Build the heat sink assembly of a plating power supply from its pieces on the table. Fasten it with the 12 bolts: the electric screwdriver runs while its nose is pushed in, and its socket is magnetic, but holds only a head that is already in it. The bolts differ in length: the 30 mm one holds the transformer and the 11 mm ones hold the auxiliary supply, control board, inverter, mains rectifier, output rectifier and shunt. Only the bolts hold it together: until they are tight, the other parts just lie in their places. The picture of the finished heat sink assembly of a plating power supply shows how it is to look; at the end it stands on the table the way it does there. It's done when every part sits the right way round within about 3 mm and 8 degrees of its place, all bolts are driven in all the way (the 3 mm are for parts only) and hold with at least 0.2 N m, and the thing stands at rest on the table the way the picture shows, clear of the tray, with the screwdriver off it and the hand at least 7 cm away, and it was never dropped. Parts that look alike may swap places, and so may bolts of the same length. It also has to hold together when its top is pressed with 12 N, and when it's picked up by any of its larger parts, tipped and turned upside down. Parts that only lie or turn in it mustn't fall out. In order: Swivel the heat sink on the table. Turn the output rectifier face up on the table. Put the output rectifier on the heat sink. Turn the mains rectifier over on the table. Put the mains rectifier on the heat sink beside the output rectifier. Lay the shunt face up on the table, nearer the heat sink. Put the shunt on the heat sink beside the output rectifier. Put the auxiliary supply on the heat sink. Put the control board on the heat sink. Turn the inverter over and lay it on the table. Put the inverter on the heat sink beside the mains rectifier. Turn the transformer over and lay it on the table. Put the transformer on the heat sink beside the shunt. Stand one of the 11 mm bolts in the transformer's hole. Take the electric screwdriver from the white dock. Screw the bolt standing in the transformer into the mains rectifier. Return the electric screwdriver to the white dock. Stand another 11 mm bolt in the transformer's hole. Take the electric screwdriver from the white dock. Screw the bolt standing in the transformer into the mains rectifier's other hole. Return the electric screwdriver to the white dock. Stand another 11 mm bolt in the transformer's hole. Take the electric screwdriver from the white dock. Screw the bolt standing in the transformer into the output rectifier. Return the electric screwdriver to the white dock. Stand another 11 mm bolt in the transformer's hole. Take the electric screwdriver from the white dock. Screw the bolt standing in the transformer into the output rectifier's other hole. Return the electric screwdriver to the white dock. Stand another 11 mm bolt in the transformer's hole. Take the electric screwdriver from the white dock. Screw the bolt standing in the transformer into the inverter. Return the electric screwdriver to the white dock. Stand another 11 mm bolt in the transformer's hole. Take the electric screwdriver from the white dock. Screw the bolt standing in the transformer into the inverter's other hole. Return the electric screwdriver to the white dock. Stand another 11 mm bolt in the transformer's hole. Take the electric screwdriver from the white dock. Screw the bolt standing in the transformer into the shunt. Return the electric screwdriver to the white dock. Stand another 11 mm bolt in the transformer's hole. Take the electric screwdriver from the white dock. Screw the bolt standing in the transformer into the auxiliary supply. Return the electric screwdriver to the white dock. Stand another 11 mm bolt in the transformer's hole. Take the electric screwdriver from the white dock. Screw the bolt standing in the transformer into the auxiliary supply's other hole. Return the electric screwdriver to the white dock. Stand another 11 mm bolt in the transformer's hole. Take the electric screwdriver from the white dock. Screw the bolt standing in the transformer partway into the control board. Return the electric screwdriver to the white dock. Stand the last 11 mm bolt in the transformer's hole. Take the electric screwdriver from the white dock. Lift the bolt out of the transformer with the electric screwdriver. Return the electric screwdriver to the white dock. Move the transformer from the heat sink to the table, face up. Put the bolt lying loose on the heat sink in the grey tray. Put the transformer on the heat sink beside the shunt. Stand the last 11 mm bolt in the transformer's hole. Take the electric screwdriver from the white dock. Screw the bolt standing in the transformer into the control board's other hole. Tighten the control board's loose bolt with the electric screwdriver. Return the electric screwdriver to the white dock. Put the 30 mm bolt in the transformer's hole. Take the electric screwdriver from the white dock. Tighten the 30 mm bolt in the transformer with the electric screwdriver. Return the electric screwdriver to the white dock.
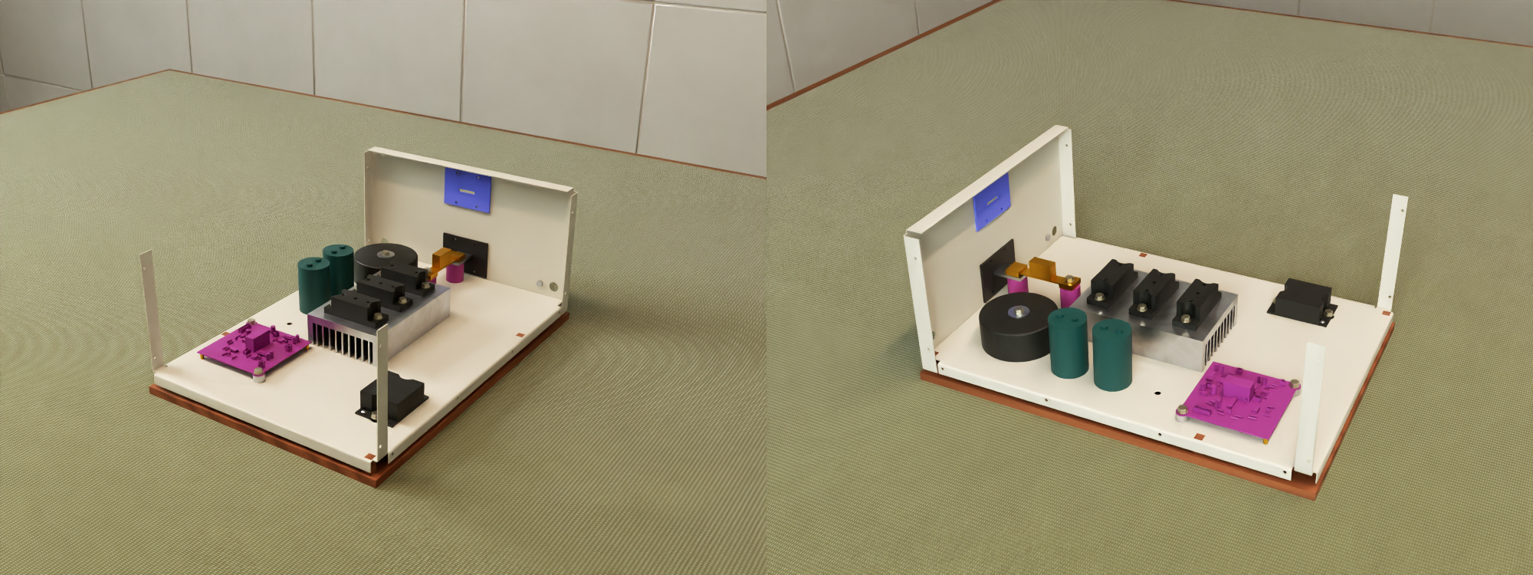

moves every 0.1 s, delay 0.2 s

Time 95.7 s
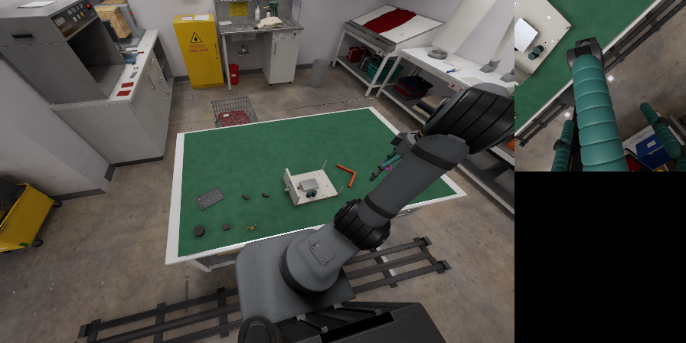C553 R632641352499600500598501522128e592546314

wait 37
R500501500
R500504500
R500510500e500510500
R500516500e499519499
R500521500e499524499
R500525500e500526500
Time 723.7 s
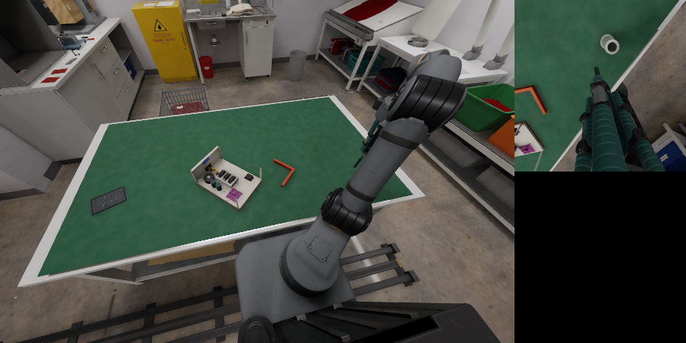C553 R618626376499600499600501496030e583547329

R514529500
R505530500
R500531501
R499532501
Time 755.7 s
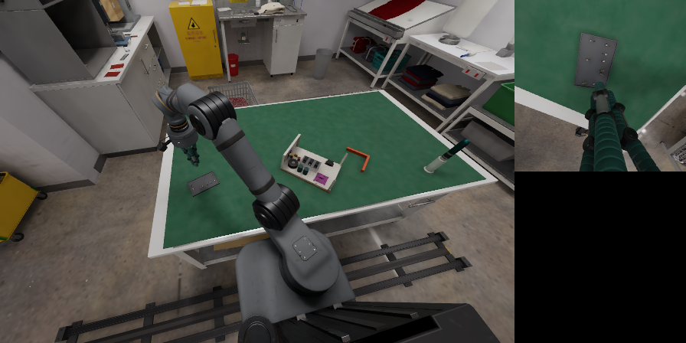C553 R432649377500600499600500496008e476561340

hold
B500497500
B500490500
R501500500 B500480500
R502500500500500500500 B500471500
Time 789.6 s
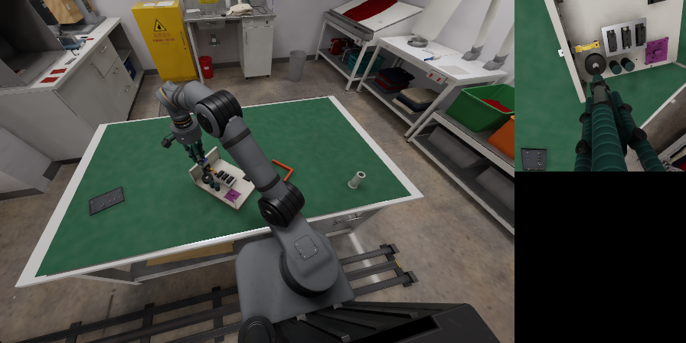C553 R437647380502600498600498497030e479562343

R501501501
R500501501
R500501500
hold
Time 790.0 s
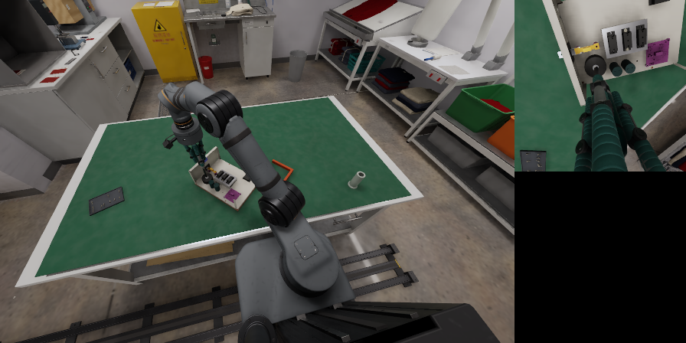C553 R437649380502600498600498497030e479562343

R501500500
R501500500
R500501500
hold
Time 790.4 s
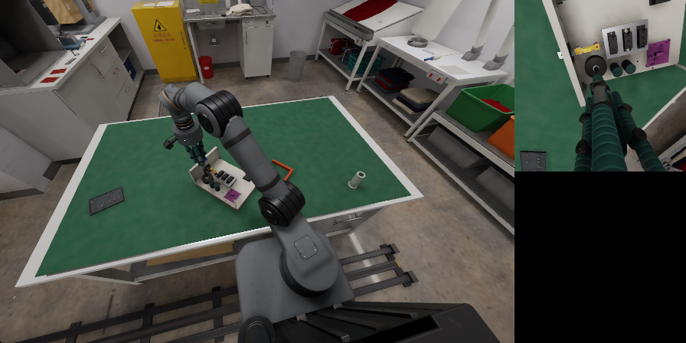C553 R437649380502600499600498497030e479562343

R500500500
R500499500
hold
hold
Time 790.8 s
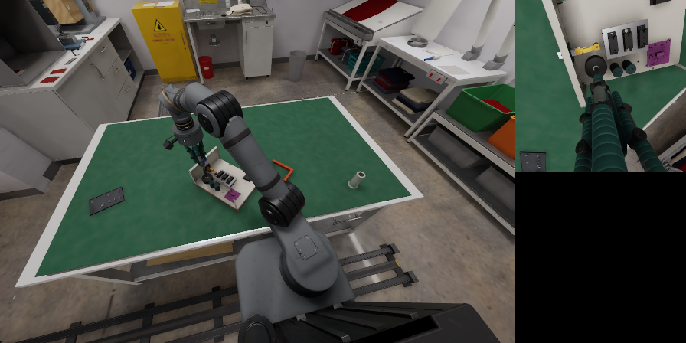C553 R437650380502600499600498497030e479563343

hold
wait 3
R500502499
R500504499
R500505500
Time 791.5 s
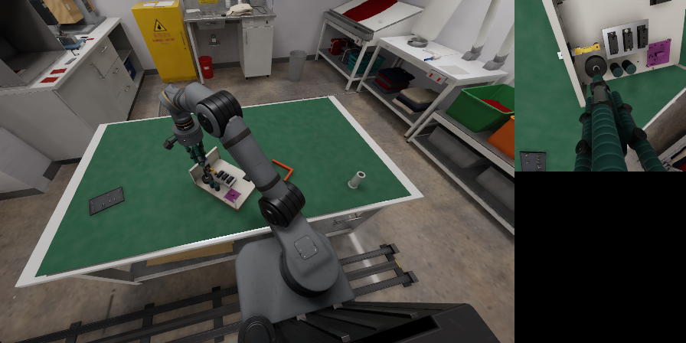C553 R437650380502600499600498497030e479563343

R500504500
hold
hold
hold
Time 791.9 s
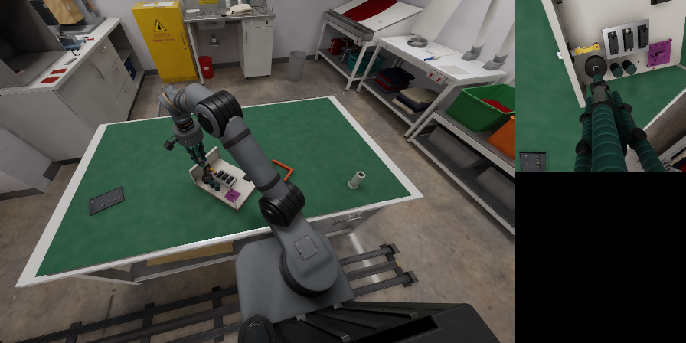C553 R437650380502600499600498497030e479563344

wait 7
R500501500
R500499500
R500497500
R500494500
R501488499
R503484499
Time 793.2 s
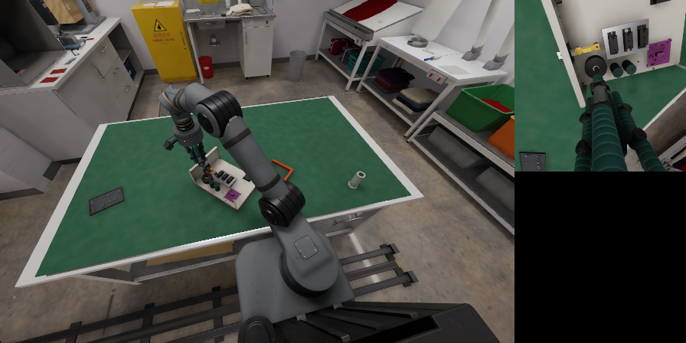C553 R437650380502600498600498497030e479563343

R508479499
R512476500
R520481500
R524489499
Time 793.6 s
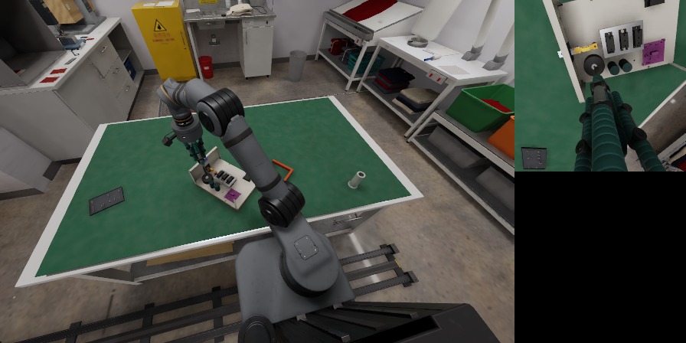C553 R439644380502600499600498497030e481560342

R523500499
R518508499
R510510500
R504507500
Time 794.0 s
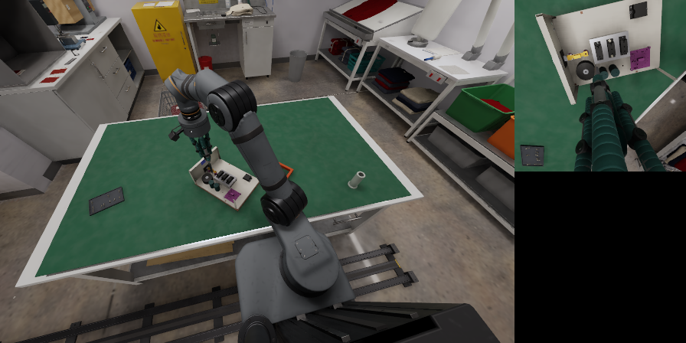C553 R448639380501600499600499497030e488555340

hold
R501500499
hold
hold
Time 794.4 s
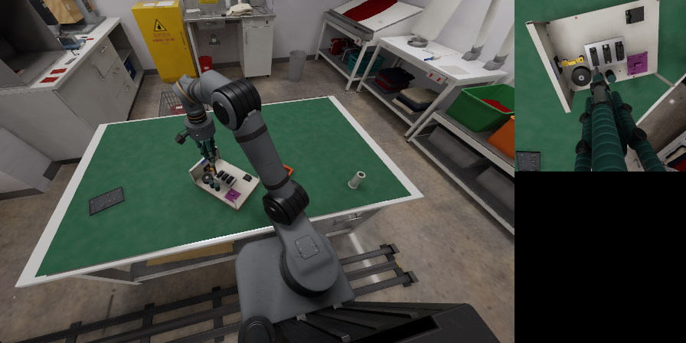C553 R451642380502600498600498497030e490554341

hold
hold
hold
hold
hold
hold
hold
R500499500
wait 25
R501500499
R502502499
R502503499500501500500
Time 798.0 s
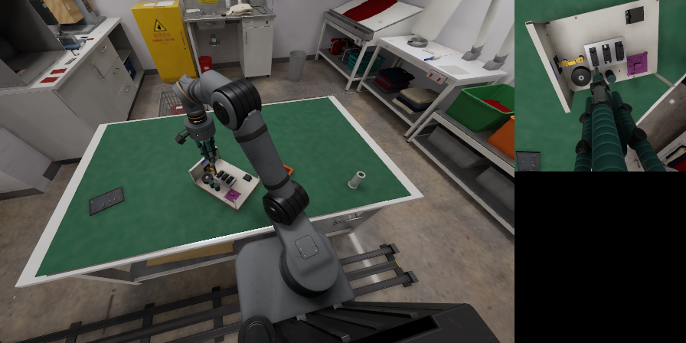C553 R451642380502600499600498497030e490554341

R501503498
R501503498
R501502499
R500501500
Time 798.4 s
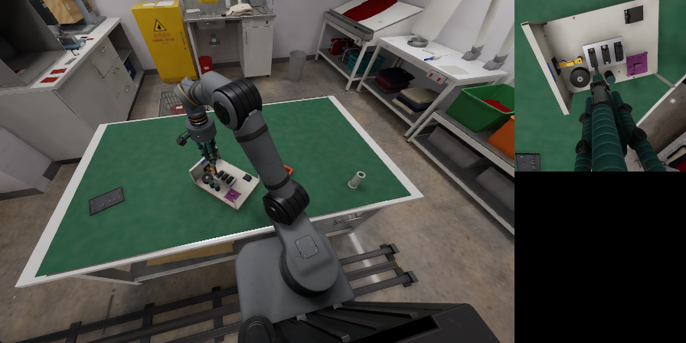C553 R451644379502600498600498496030e491554340

R500501500
hold
R500500500
R500500500
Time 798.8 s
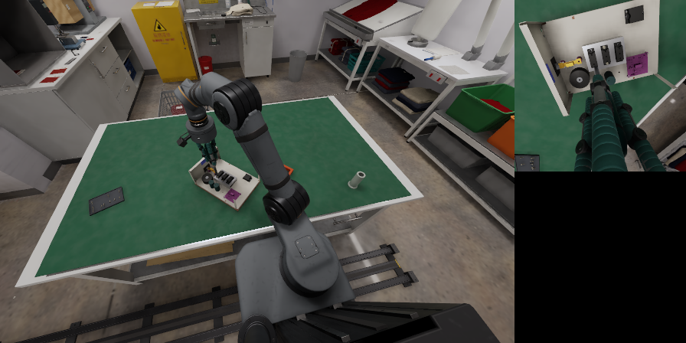C553 R452645379502600498600498496030e491554341

R500501500
hold
hold
R501500500
R501501500
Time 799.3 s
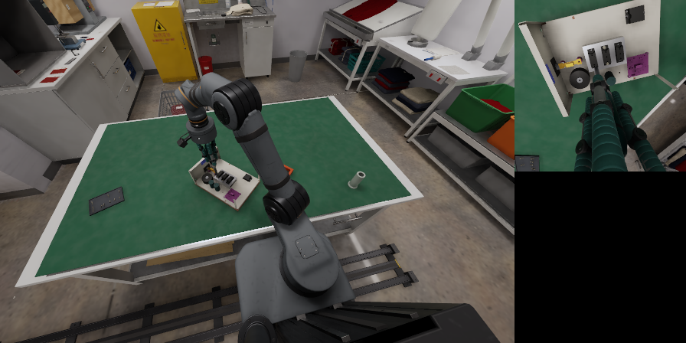C553 R451646379502600499600498496030e491554341

hold
R500499500
hold
hold
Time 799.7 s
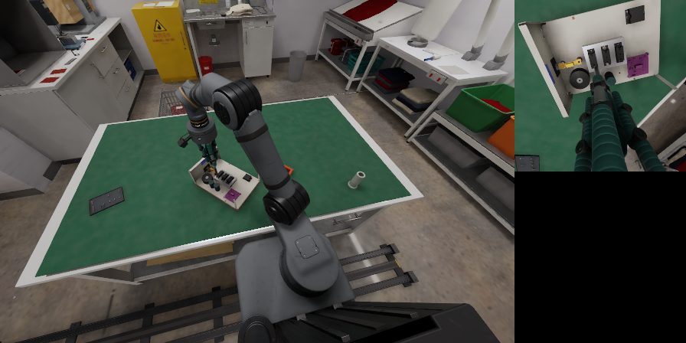C553 R452646379501600499600498496030e491554341

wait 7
R500498499
R500497500
R499498501
R498499502
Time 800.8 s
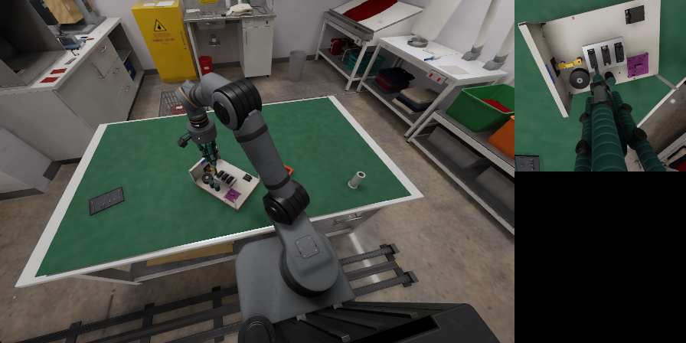C553 R452646379502600498600498496030e491554341

hold
hold
hold
hold
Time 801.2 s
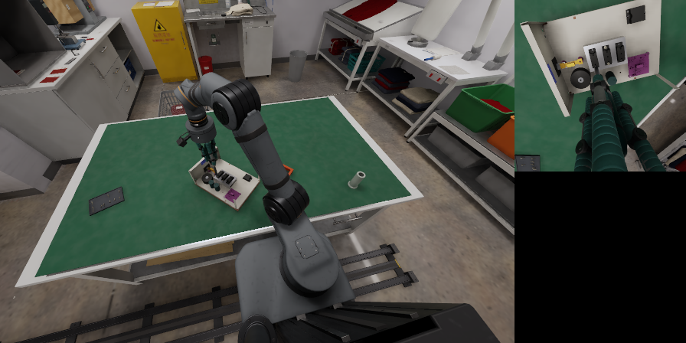C553 R451646379502600498600498496030e490555341

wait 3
R500500500
R500501500
hold
R500500500
R500499500
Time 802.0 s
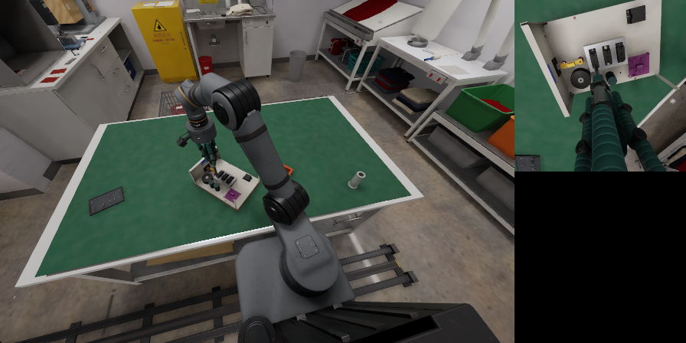C553 R451646379502600498600498496030e490555341

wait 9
R501497500
hold
hold
hold
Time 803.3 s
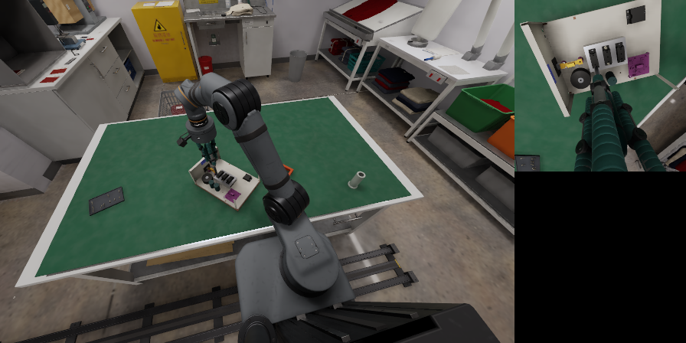C553 R451645380502600499600498496030e490555341

hold
R500499499
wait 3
R500500500
hold
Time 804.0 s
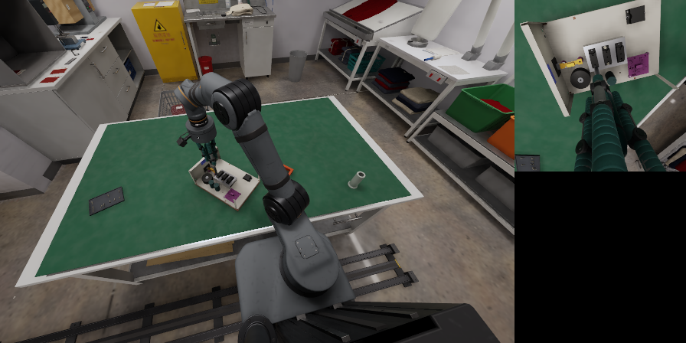C553 R451645379502600499600498496030e490555341

R500501500
hold
R500500500
R500500500
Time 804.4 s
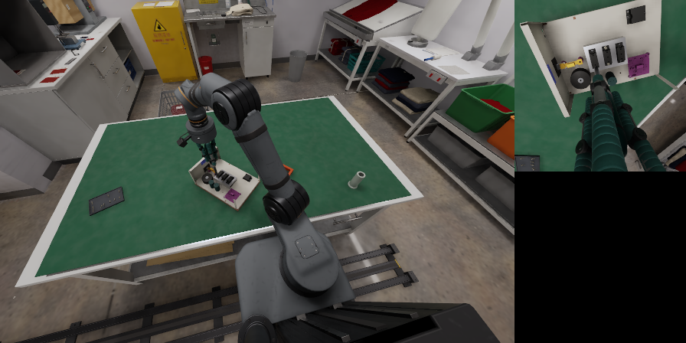C553 R451646379502600499600498496030e490555341

hold
R500500499
R500500499
R500501499
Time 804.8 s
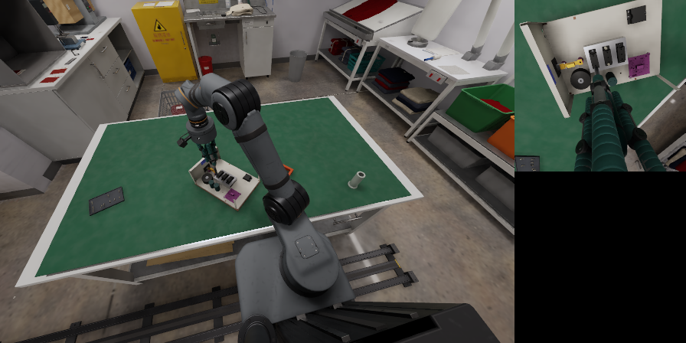C553 R451646380502600498600498496030e490555341

hold
R501500500
R501500500
hold
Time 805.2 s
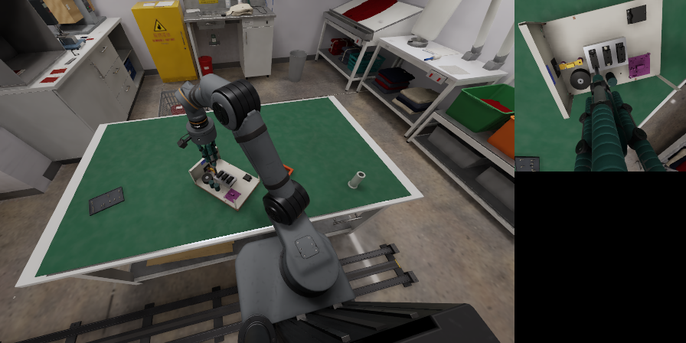C553 R451647379502600499600498496030e490555341

R500500500
R500500500
R500499500
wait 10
R500499499
hold
R501499500
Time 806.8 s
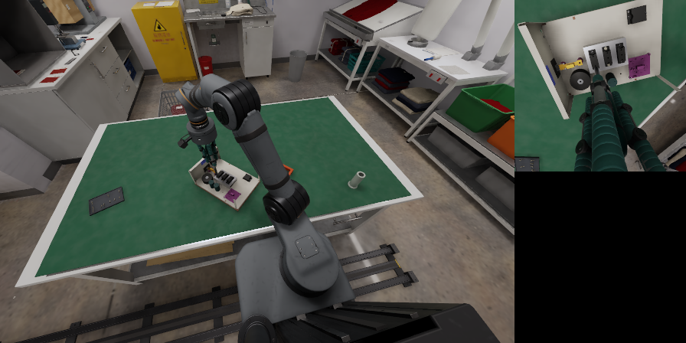C553 R451647379502600498600498496030e490555341

hold
R500500501
R499500501
R499500500
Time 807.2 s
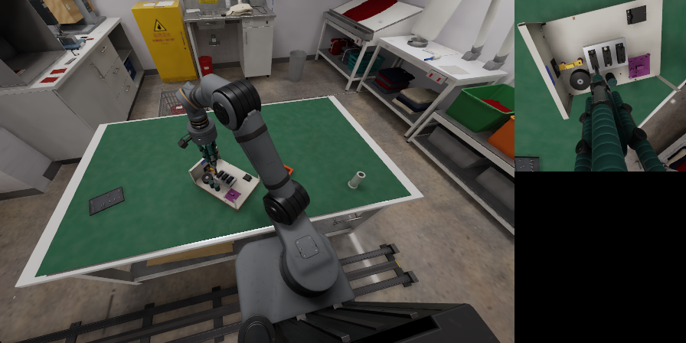C553 R451647379502600499600498496030e490555341

R499500499
hold
R501499499
hold
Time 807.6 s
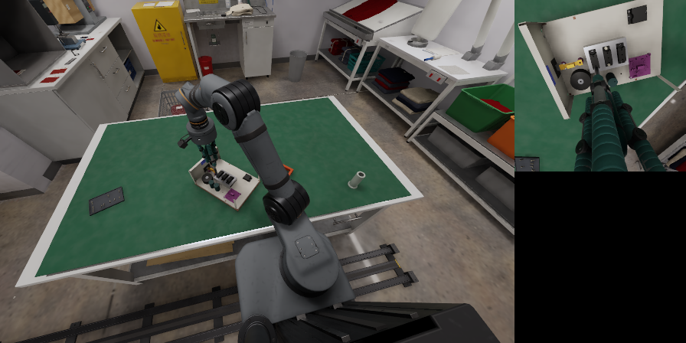C553 R451648379502600499600498496030e490555341

R501499500
hold
R500499501
R499499500
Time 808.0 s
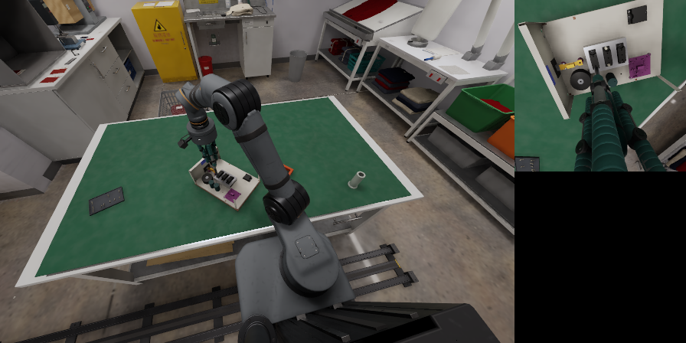C553 R451647379502600499600498496030e490555341

R499499499
R500499499
R501499499
hold
